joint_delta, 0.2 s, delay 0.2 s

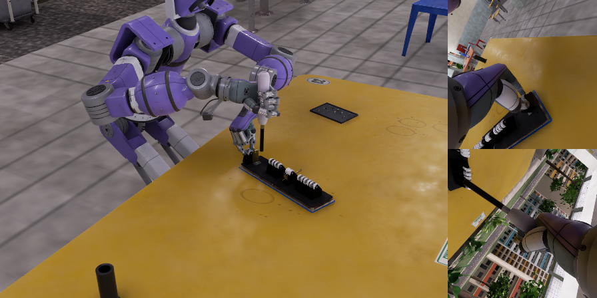R joints 91 75 -45 110 -140 27 134, 654 -356 296, 90 -42 -6, 42 91 -6, 0, tips 35 64 102, 20 38 67, 5 37 66, -10 36 60. L joints 106 1 -74 84 78 -69 -41, 471 -195 59, 27 -3 -96, 38 92 8, 6, tips 15 -32 124, 15 -60 126, 7 -45 63, -10 -43 55. Torso joints 293. Base. Camera 1275 -1522 905, -49 73 -48, 84 54 -3

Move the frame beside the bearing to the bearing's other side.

R503500499501506503498500t500501499i501509490m500510492r499508494 L510499508503507490505494t501491497i501508497m500500500r500500500 B500500500
